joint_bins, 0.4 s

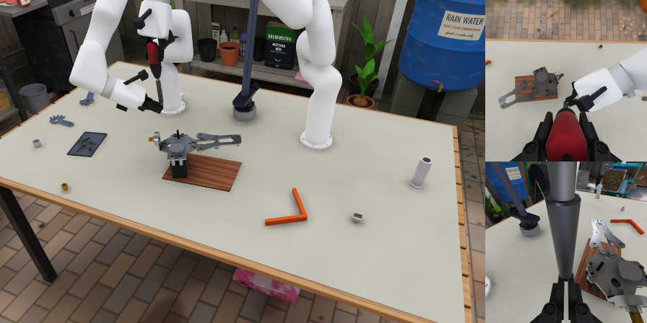R joints 24 -3 -32 136 41 90 -144, 347 -202 197, -43 74 -53, 87 50 0, 5. L joints 46 16 31 76 -30 85 -102, 333 -182 392, 38 0 -93, 2 -100 1, 36. Camera 1285 499 881, -72 -28 -64, -37 93 0

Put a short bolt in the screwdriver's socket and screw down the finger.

128 128 128 128 128 128 128 0 127 127 128 133 128 124 129 0
